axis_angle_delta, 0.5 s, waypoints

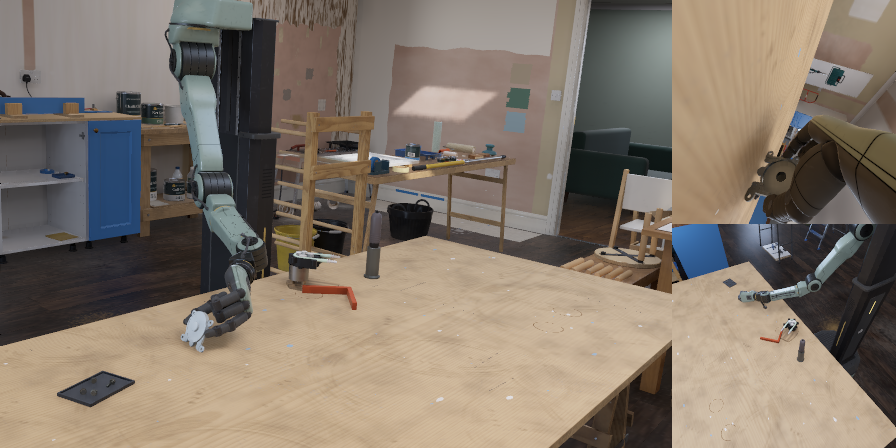R 532 595 45, 92 -15 -35, 16 99 0, 41, tips 20 15 149, 20 97 150, 8 53 78, -13 51 69. Base. Camera 1502 1719 615, -76 -61 -22, -64 77 7

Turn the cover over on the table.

position: 0.0 -0.1 -0.4; gripper: 2.6; thumb: 0.1 0.7 -0.1; index: 0.0 -0.6 -0.1; middle: 0.0 -0.1 0.0; ring: 0.0 -0.1 0.1
base: 0.0 0.0 0.0
